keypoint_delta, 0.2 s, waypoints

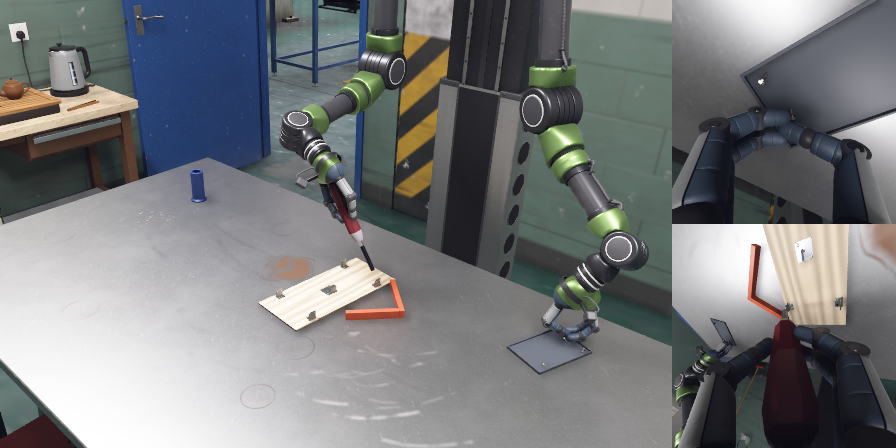R 39 656 1314, 42 87 -27, -45 46 77, 19, tips 0 -18 144, 12 19 146, -12 18 146. L 509 832 1091, 2 100 5, -100 2 8, 0, tips 0 4 129, 12 -3 130, -12 -4 129. Base. Camera 836, 1 46 89, 100 -2 0

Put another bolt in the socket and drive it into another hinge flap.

R501499500492509512505495490t500518493i500482494m500484494 L498496499499500500499500500t500498499i500502499m500502499 B500501500
